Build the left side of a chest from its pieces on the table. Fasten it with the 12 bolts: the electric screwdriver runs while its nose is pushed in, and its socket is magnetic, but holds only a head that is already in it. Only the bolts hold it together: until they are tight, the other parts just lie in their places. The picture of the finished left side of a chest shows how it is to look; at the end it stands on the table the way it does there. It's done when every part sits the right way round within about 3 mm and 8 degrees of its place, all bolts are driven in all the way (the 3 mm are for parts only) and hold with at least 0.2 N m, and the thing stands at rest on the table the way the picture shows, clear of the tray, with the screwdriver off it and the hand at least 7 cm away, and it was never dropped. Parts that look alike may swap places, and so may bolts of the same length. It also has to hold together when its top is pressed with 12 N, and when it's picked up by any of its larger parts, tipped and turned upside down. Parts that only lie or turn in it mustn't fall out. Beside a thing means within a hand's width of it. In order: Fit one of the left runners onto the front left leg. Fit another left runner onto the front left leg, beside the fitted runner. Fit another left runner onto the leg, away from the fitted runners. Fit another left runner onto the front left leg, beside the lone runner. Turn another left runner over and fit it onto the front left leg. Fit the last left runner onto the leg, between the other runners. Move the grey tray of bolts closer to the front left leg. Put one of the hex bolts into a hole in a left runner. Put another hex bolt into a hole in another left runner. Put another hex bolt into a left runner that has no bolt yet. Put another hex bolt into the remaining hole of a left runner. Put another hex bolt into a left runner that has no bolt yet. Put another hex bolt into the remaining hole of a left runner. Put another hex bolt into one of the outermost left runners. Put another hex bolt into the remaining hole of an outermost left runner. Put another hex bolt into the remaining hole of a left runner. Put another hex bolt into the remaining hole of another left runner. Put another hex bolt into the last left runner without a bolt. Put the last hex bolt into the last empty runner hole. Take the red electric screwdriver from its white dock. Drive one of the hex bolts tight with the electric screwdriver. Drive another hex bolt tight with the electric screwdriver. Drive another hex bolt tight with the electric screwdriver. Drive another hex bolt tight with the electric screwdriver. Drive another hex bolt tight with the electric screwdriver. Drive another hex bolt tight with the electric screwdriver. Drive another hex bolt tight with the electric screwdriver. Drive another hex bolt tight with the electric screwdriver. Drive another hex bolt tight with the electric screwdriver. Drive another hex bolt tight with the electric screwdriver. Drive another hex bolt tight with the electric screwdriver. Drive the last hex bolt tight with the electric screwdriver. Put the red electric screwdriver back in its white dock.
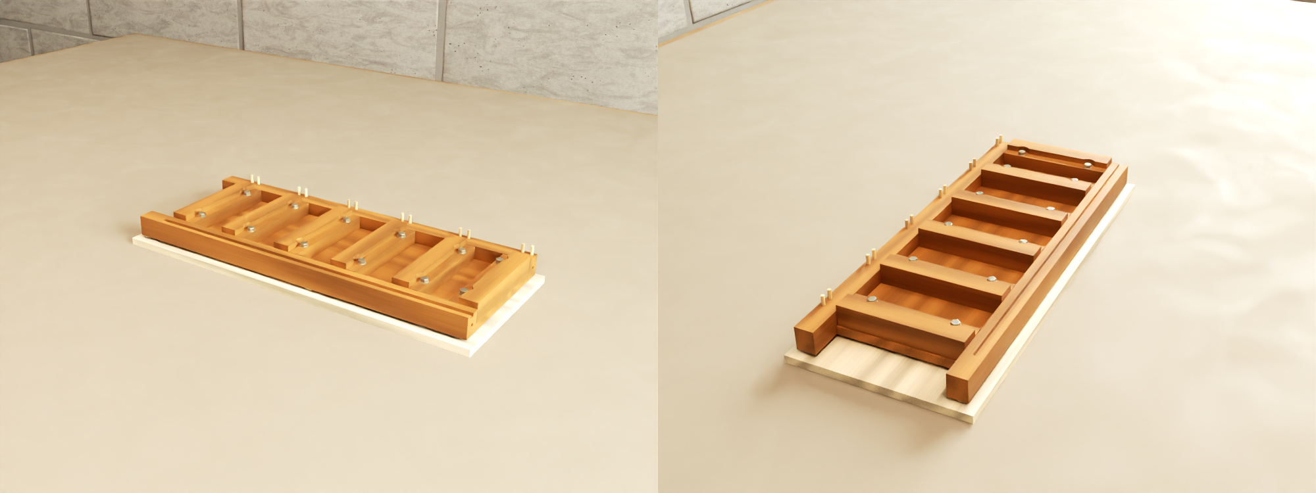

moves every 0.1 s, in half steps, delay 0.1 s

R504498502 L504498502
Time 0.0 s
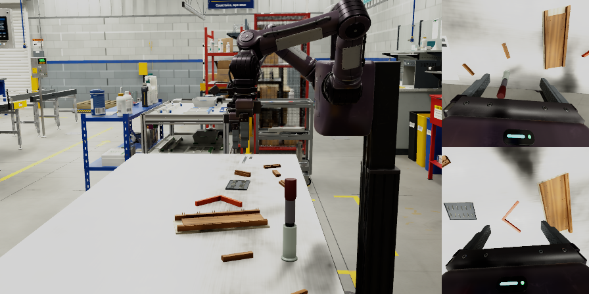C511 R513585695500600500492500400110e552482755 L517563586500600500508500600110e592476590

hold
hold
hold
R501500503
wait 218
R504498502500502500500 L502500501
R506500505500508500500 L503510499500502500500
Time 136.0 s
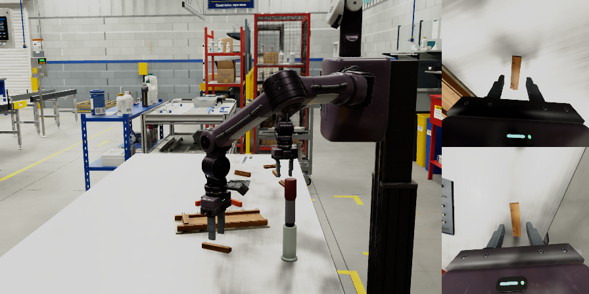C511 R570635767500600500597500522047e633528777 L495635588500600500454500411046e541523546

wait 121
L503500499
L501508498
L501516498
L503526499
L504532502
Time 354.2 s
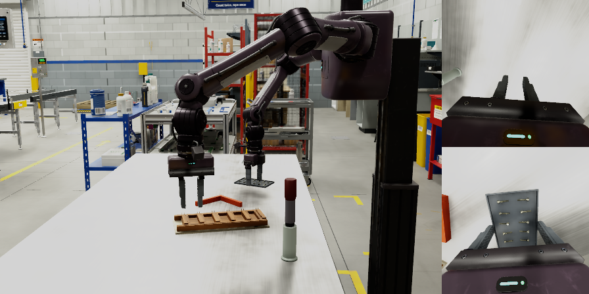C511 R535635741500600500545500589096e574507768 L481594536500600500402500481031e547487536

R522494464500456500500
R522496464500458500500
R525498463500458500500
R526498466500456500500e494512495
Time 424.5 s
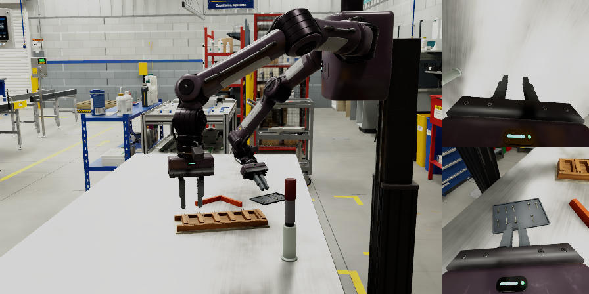C511 R545638728540559430413500451011e559535741 L481594536500600500402500481031e547487536

R515504478500498500500
R518510473500496500500
R515512474
R511512481
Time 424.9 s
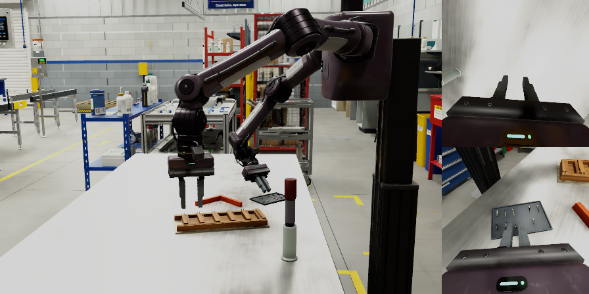C511 R547640724541559430414500450011e560535741 L481594536500600500402500481031e547487536

R509510491
R506506496
R504502500
hold
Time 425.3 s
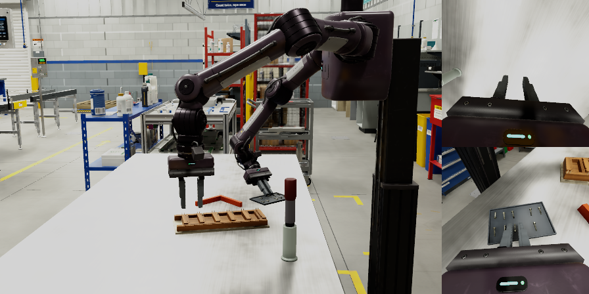C511 R548642721541559430414500449011e560537740 L481594536500600500402500481031e547487536

hold
R503498499500500500489
hold
hold
hold
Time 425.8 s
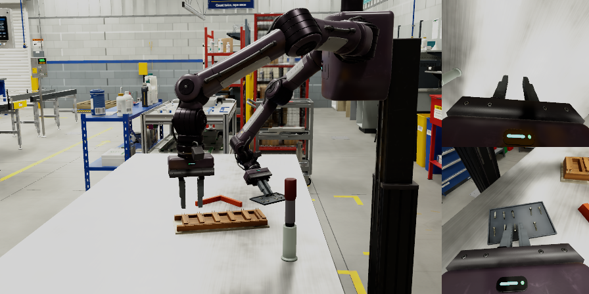C511 R548643721541559430414500449011e560537739 L481594536500600500402500481031e547487536

hold
hold
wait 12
R503494499
R504492497
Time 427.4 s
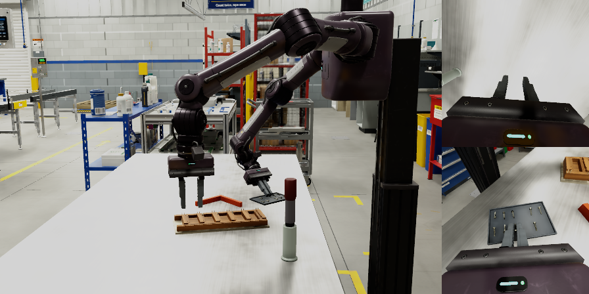C511 R549643721541559430414500449006e560537739 L481594536500600500402500481031e547487536

R504486497499500502500
R503482495500498504500
R497480483499496511500
R493478468500492518500
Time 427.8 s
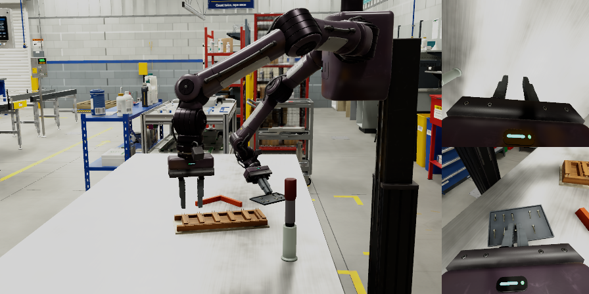C511 R548640720540560431414498448006e561535743 L481594536500600500402500481031e547487536

R488478452501488530500
R479478438503484539500
R471480423504480546500
R467482413504476551500
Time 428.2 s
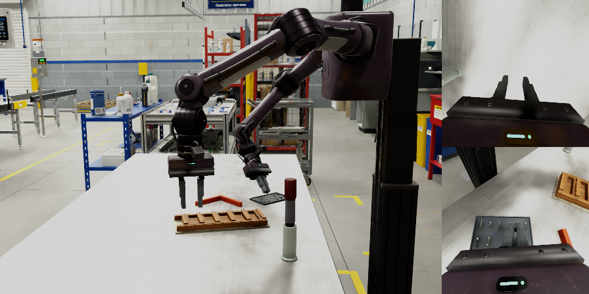C511 R544636708531570436423479439006e571529757 L481594536500600500402500481031e547487536

R463484411507474554500
R462486413509474554500
R464488414510474552500
R465488412513472551500
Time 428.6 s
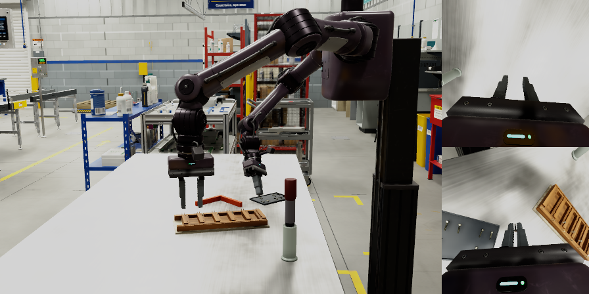C511 R535633688512583446451458424006e575527760 L481594535500600500402500481031e547487536

R463490411516470550500
R461494412518468549500
R464494414521468548500e455518451
R467494413522468546500
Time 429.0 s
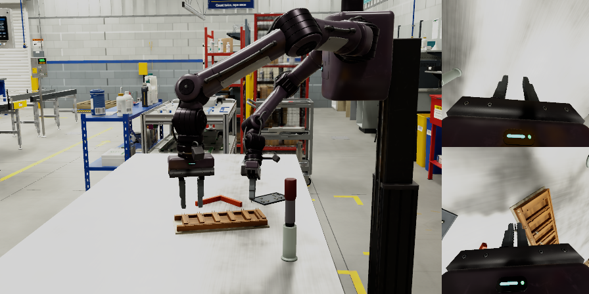C511 R526631668491590458488457411006e570531755 L481594536500600500402500481031e547487536

R466494414525468545500
R468496415526470542500e449518422
R471500423526472537500
R472504435522476533500
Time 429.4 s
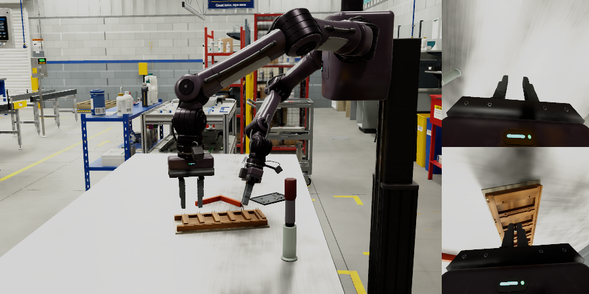C511 R518630649469591471522477405006e559535740 L481594535500600500402500481031e547487536

R477506451516482526500
R487506467514486518500
R493506483508492511500
R496506494
